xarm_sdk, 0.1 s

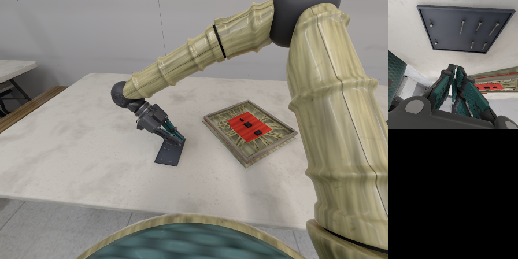R 492 117 850, -12 -69 -72, 95 -28 11, 6. Base. Head 6 44. Camera 131 9 1265, 71 8 -70, 11 -99 0
arm.set_servo_cartesian([491.8, 117.4, 850.4, 171.3, 43.5, 67.3])
arm.set_gripper_position(45)
base.move(0.0, 0.0, 0.0)
head.move(6.2, 44.4)

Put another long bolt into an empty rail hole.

arm.set_servo_cartesian([510.4, 105.2, 850.3, 164.5, 41.2, 55.2])
arm.set_gripper_position(2)
